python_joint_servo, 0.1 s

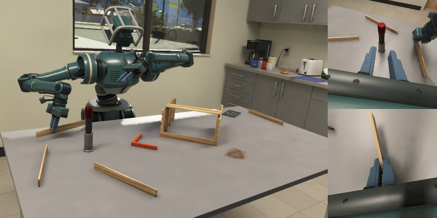R joints -32 72 30 127 -122 97 94, 319 -468 49, 12 -29 -95, -94 -35 -1, 4. L joints 109 16 -90 99 -89 35 9, 446 -170 308, 27 -81 -52, -96 -20 -19, 26. Torso joints 286. Base. Camera 1727 -777 589, -80 54 -28, 54 84 8
right.servo_j([-0.566, 1.259, 0.524, 2.216, -2.133, 1.696, 1.644])
right.gripper.move(0.004)
left.servo_j([1.907, 0.274, -1.579, 1.726, -1.551, 0.615, 0.155])
left.gripper.move(0.026)
torso.move(0.286)
base.move(0.000, 0.000, 0.000)

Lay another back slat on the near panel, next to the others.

right.servo_j([-0.545, 1.182, 0.669, 2.290, -2.046, 1.786, 1.575])
right.gripper.move(0.000)
left.servo_j([1.933, 0.399, -1.629, 1.884, -1.701, 0.583, 0.122])
torso.move(0.287)
